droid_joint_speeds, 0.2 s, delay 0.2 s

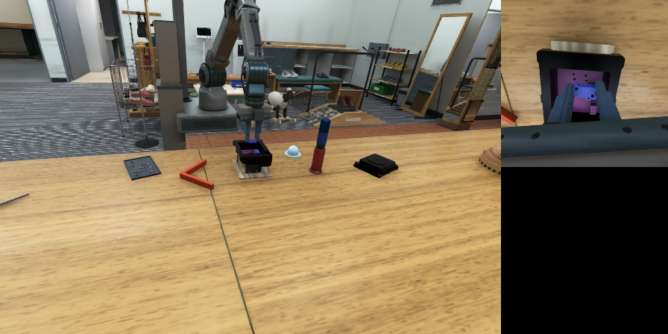R joints 70 33 -18 102 14 47 -10, 110 -509 111, 0 0 -100, 100 9 0, 28. Torso joints 454. Base. Camera -177 -1334 458, 29 83 -47, 95 -30 6

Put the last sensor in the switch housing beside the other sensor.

[0.00, 0.00, 0.00, 0.00, 0.00, 0.00, 0.00, 0.80, 0.000, 0.000, 0.000, 0.00]
